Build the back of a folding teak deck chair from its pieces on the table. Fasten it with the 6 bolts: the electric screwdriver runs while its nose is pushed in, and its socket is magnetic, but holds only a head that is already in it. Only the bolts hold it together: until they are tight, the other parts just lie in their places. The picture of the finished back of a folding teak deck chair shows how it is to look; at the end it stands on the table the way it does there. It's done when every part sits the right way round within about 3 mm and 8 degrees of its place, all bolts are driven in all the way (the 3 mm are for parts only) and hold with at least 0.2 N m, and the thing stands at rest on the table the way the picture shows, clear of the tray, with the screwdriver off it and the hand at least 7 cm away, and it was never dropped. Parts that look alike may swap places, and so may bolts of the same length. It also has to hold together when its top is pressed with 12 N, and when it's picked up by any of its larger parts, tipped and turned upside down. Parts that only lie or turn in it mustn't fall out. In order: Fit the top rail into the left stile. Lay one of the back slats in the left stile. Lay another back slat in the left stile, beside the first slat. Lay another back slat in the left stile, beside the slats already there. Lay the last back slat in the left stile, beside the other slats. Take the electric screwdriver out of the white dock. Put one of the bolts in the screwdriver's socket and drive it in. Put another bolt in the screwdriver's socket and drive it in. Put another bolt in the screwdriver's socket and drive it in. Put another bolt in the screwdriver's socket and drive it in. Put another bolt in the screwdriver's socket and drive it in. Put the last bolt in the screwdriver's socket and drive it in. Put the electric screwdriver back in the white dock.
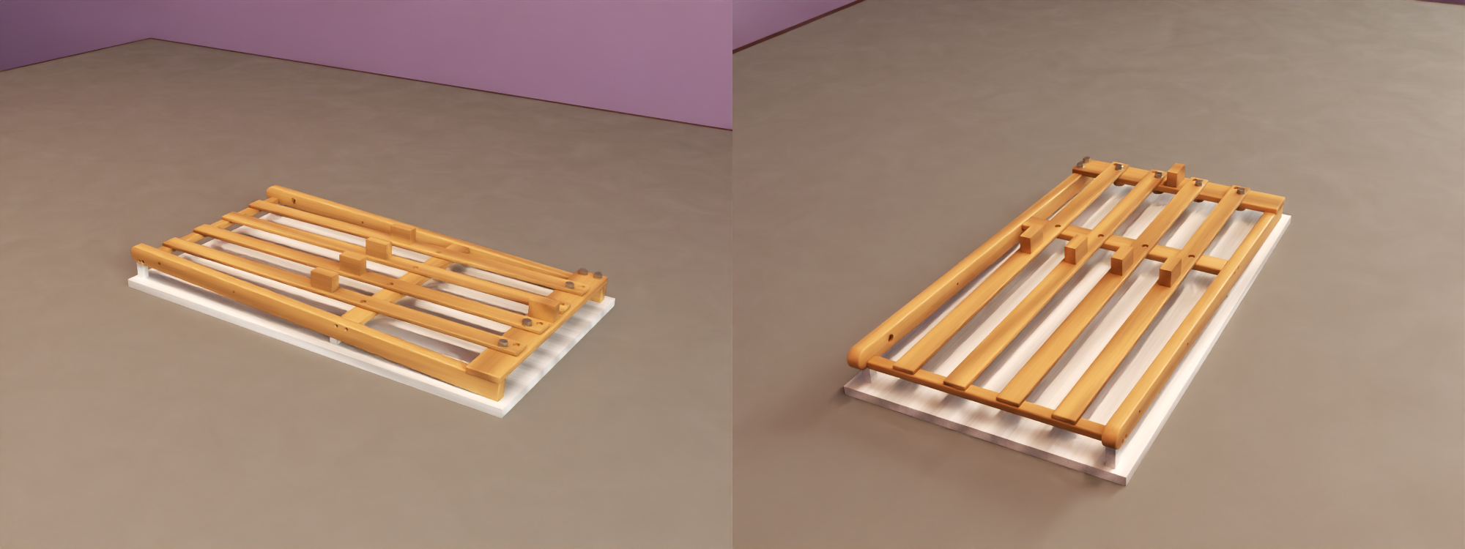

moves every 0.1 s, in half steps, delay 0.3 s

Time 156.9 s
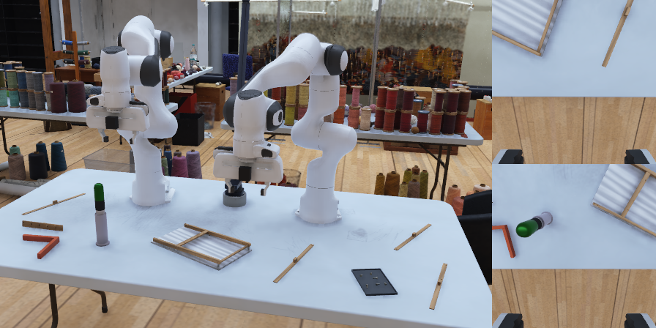C517 R402605644499600500598501479080e404535763 L504630599499600500598501479080e562542697

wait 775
R500500500500500500460
R493494503500500500460
R482486509500500500460
R463474521500506500464
R446466532500512500500
R428462541500520500500
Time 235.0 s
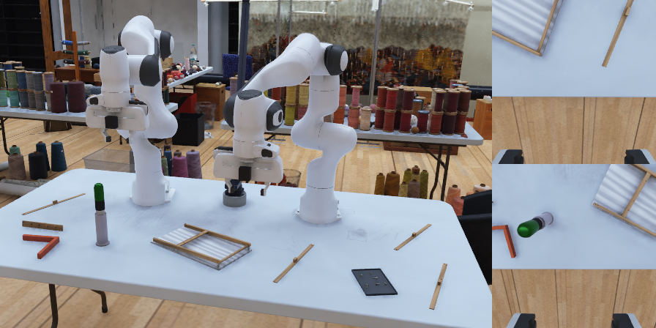C517 R401604644499600500598501479053e404536763 L504630599499600500598501479080e562542697

R418470547500528500500
R410480550500534500500
R406488552502536499500
R406494552502538499500
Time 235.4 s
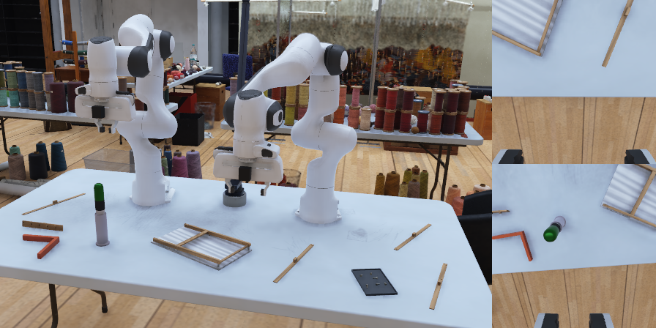C517 R388598651499600500595501468024e404536770 L504630599499600500598501479080e562542697

R406498552501538502500
R408506551501538502500
R408520551500538500500
R415540546500538500500
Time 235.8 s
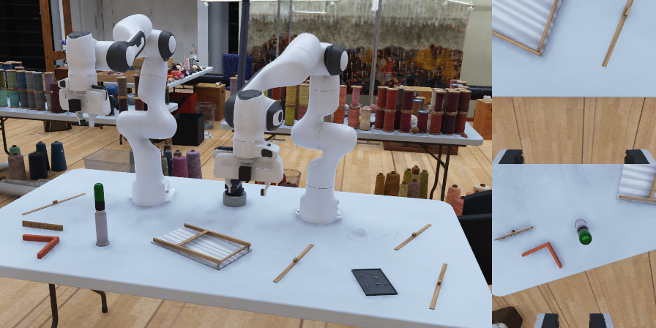C517 R369595662500600500583500444024e405537776 L504630599499600500598501479080e562542697

R428556541501538502500
R444576533503536501500
R454590525501536502500
R465600516501538502500
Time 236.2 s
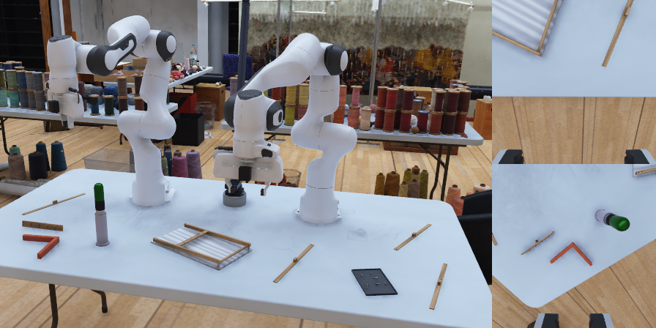C517 R351601672500600500564500423024e406537779 L504630599499600500598501479080e562542697

R477600511498538501500
R482604509500538500500
R482604509501536502500
R484606508501536502500
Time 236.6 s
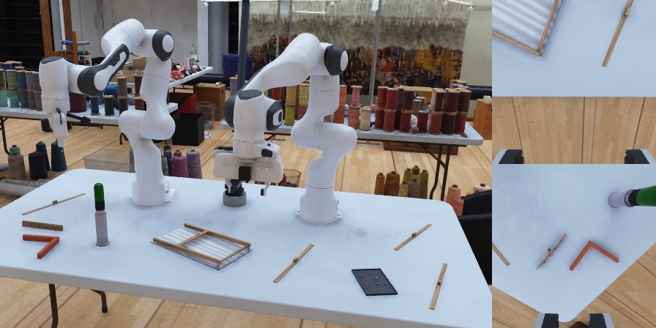C517 R341620677500600501541501409024e405536775 L504630599499600500598501479080e562542697

R484606508499536503500
R485606510498538501500
R485606510498538501500
R485604510498536501500
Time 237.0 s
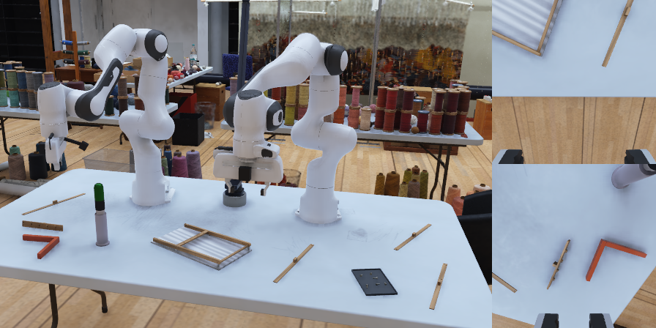C517 R337641679500600502514502401024e401536766 L504630599499600500598501479080e562542697

R484606508501532502500
R486600508501524502500
R487594505500514500500
R490576502498506501500
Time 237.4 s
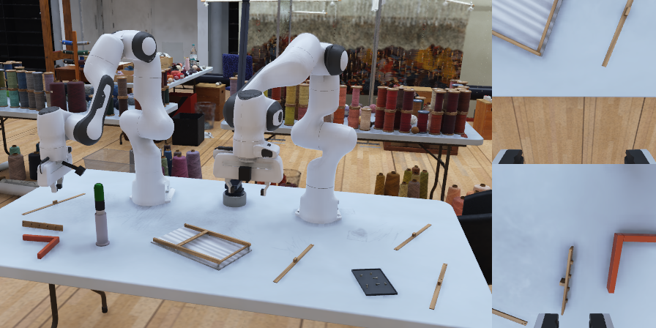C517 R334663681501600501487501401024e392537753 L504630599499600500598501479080e562542697

R496556500
R499530498
R500514500
hold
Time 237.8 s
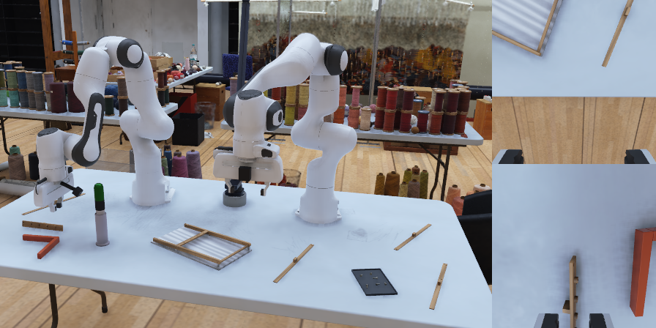C517 R331681683501600501477501403024e382542738 L504630599499600500598501479080e562542697

hold
hold
hold
hold
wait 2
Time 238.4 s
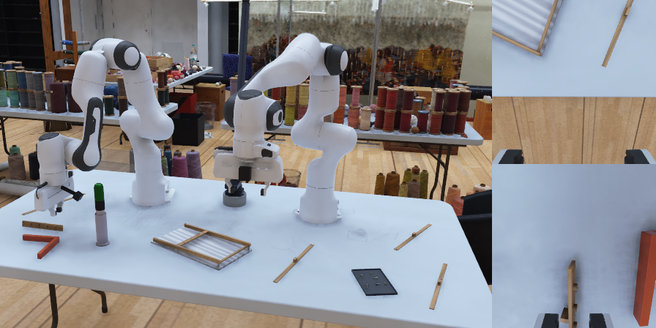C517 R331683683500600501478501402024e380544735 L504630599499600500598501479080e562542697

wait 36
R500502500
R502506499
R502516499
R503524501
R501534504
R501540504
R503542503
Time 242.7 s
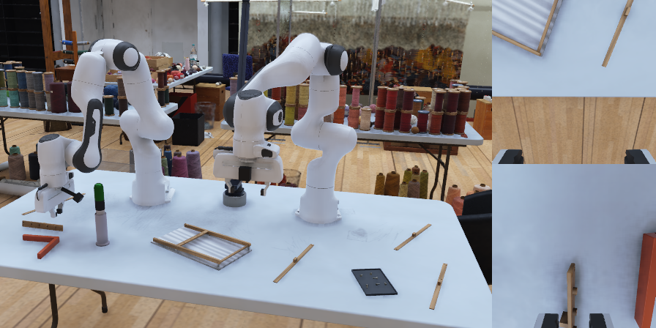C517 R331686682500600501478501402024e379544734 L504630599499600500598501479080e562542697

R502534499
R500522500
R498514501
R500510500
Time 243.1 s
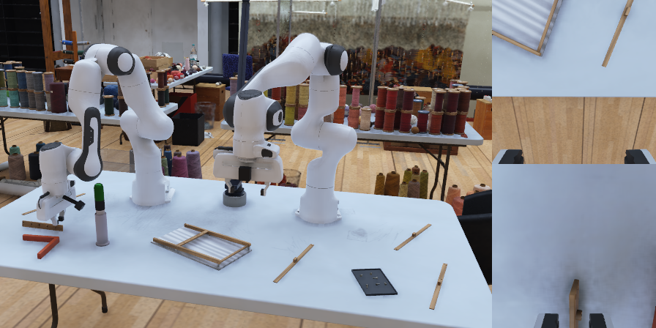C517 R332694683501600501478501402024e375548728 L504630599499600500598501479080e562542697

R500508500
R501506502
hold
hold
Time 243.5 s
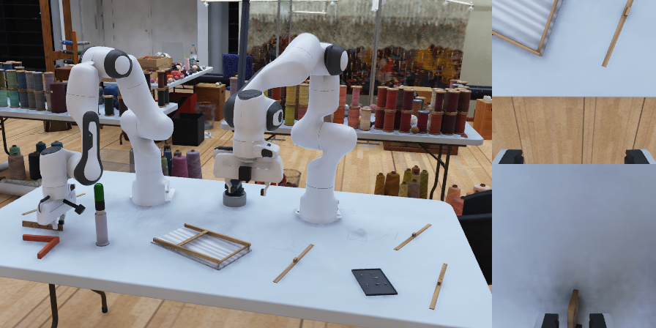C517 R332697683500600501478501402024e373550725 L504630599499600500598501479080e562542697

R500500500500502500476
hold
R501500497500500500500
hold
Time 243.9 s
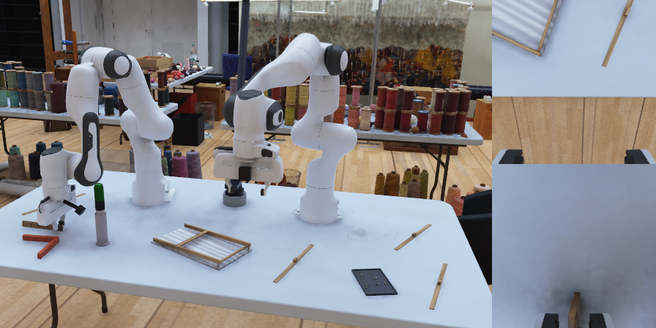C517 R332697683500600501478501403024e373551725 L504630599499600500598501479080e562542697

R500500500
hold
hold
hold
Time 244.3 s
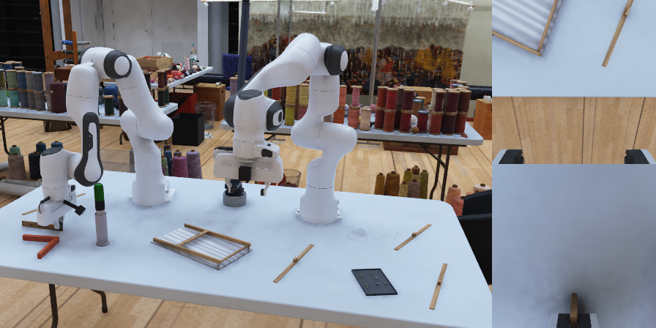C517 R332697683500600501477501403004e373551725 L504630599499600500598501479080e562542697

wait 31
R500496500 L497500503500500500460
R500490500 L485498510500500500460
R500476500 L469494521498496505460
R501458497 L453490533496490512460
R502434493 L443490542495484519469
